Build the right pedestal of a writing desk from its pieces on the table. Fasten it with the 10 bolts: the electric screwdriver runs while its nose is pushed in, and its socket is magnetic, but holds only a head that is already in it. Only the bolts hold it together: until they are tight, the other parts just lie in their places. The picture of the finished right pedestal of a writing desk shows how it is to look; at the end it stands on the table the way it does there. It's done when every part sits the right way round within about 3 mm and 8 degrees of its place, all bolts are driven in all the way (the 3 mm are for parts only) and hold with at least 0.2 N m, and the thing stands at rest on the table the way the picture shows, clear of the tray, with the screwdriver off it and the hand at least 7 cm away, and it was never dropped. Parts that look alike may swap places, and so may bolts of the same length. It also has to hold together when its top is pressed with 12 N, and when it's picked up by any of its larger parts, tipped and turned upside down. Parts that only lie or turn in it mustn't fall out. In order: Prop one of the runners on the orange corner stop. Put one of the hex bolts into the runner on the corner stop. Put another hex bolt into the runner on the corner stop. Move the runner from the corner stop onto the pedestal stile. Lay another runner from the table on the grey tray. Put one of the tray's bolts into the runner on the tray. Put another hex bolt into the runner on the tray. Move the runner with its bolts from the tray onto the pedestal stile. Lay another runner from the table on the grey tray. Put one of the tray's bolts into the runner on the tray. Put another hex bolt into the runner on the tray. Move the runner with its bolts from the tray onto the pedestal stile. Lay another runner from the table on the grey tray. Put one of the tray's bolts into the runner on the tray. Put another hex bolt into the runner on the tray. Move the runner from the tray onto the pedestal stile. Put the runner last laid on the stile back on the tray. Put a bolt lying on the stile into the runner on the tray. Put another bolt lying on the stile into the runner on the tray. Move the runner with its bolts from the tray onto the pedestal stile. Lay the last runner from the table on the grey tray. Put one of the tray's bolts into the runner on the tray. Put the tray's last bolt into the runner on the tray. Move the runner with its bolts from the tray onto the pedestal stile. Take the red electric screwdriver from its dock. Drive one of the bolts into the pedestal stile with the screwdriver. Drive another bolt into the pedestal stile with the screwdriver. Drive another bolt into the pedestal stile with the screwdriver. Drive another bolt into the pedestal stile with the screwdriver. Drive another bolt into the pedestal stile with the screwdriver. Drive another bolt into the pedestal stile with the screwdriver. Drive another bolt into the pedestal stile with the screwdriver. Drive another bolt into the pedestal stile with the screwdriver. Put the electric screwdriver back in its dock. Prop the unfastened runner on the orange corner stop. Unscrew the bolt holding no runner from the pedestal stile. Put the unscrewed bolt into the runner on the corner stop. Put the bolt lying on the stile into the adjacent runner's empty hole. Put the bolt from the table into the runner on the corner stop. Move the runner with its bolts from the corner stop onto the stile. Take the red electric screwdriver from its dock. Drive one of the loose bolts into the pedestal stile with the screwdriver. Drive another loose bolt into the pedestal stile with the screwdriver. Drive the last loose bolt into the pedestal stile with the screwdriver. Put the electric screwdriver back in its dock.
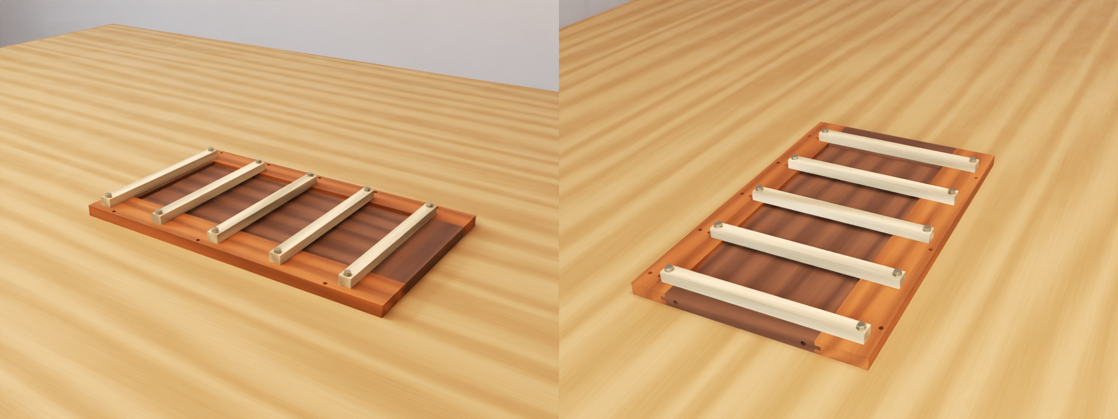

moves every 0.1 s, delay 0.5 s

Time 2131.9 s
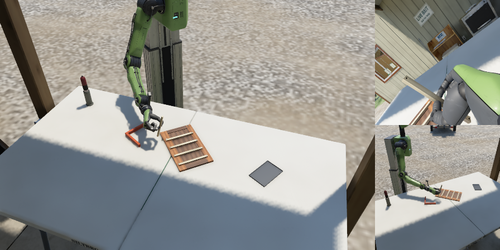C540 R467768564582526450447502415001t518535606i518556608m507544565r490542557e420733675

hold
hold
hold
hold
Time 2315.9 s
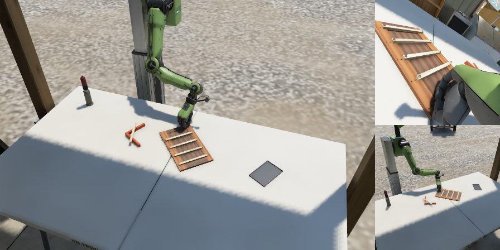C540 R500792596498600497434497425000t515538605i522552608m507545576r490541567e455727655

Ri503505500
Rt501497500i499505500
Rt506497500i495504500
Rt509498500i493503500
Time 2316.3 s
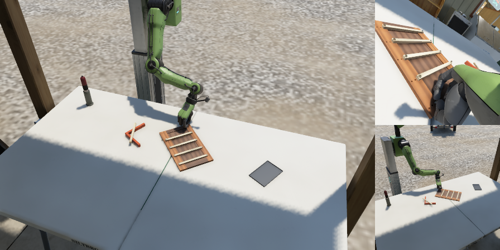C540 R500792596498600497434497425000t512540605i524551608m507545576r490541567e455728655

R500499500i494501500
Rt503501499i497498499
Rt501503499i500495499
Rt501505499i501493499
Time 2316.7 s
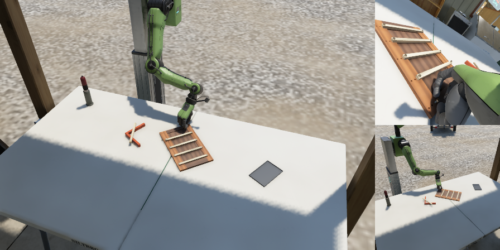C540 R500793596498600498434497425001t512535606i524557608m507545576r490541567e455728655

Rt500505499
Rt499503499
Rt498503499
Rt498503499i501497498
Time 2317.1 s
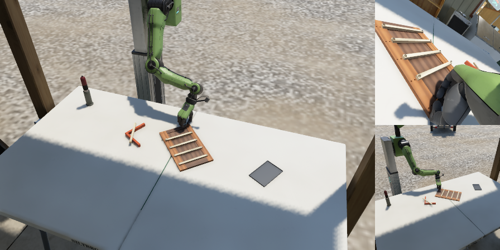C540 R500792596498600497434497425000t518535605i519556607m507545576r490541567e455728655

Rt498503500i502497499
Rt497504499i502496499
Ri502496499
Rt498504499
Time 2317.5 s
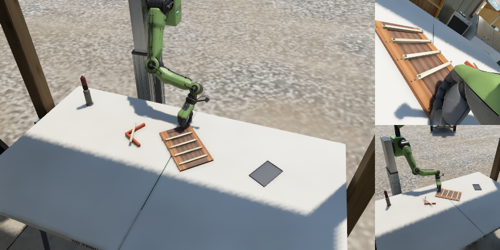C540 R500792596498600497434497425000t518537605i519554607m507545576r490541567e455727655

hold
Rt498499501i502500500
Rt496496501i504503500
hold
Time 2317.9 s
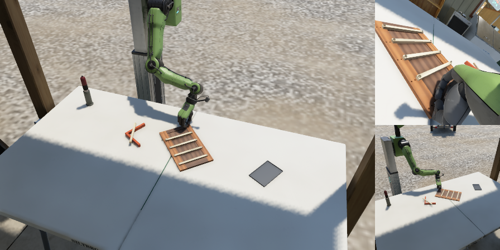C540 R500792596498600497434497425000t514539605i522552608m507545576r490541567e455727655

Rt499497500i501504500
Rt505497500i497504500
Rt508497500i493504500
Rt508498500i493503500
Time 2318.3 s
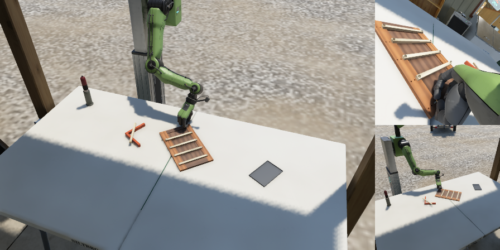C540 R500792596498600497434497425000t511539605i525552607m507545576r490541567e455728655

Rt505500500i496499500
Rt502502500i499496500
Rt500505499i500493499
Rt499505499
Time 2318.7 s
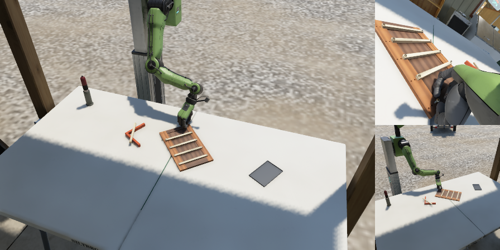C540 R499793596498600498434497425002t514535606i523558607m507545576r490541567e455728655

Ri500496499
Ri501496499
Rt499503499
Rt498503499i502497499
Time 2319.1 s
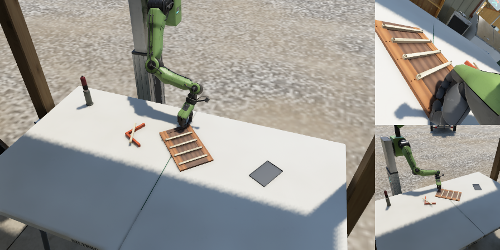C540 R499792596498600497434497425000t518536605i519555607m507545576r490541567e455728655

Ri502497499
Rt497504499i502497499
Ri502496499
hold
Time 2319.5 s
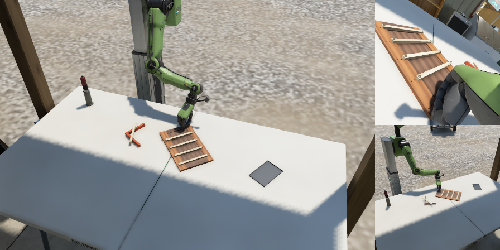C540 R500792596498600497434497425000t517537605i519553608m507545576r490541567e455727655

Rt498500501i501499500
Rt497498501i503502500
Rt496496501i504504500
Rt498497500i502504500
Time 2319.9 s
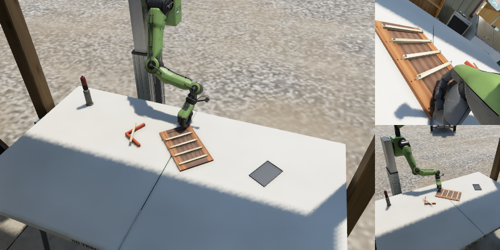C540 R500792596498600497434497425000t513539605i522552608m507545576r490541567e455728655

Rt502497500i498504500
Rt507497500i494504500
Rt509497500i493503500
Rt507499500i495501500
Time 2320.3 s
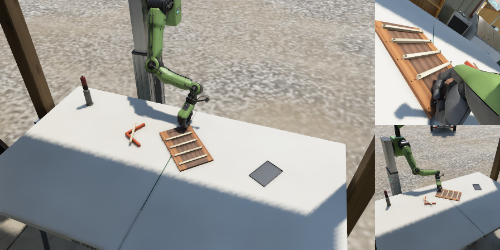C540 R500793596498600498434497425000t510538606i526553608m507545576r490541567e455728655

Rt503502499i498497499
Rt501504499i500494499
Rt500506499i501493499
Rt499504499
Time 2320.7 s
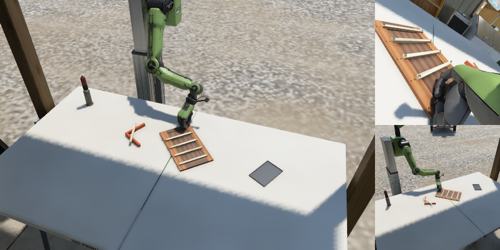C540 R499793596498600498434497425003t516534606i521558608m507545576r490541567e455728655

hold
Rt498503500
Rt498503500i501497499
Rt497503500i502497499
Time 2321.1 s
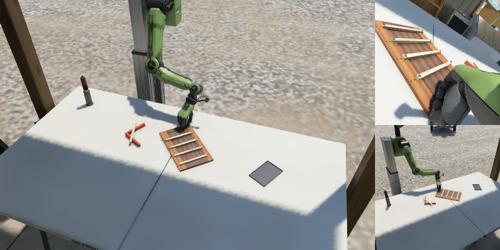C540 R500792596498600497434497425000t519537605i519554607m507545576r490541567e455728655

Rt497503499
Rt497504499i502496499
hold
hold
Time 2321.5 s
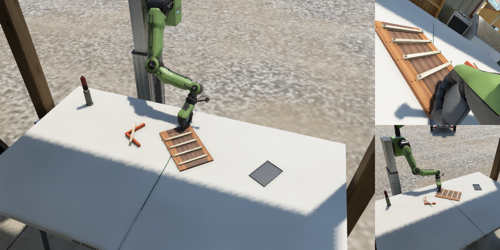C540 R500792596498600497434497425000t517538606i520553608m507545576r490541567e455727655

Rt497499501i502502500
Rt496496501i504504501
Ri503504500
Rt500496500i500504500
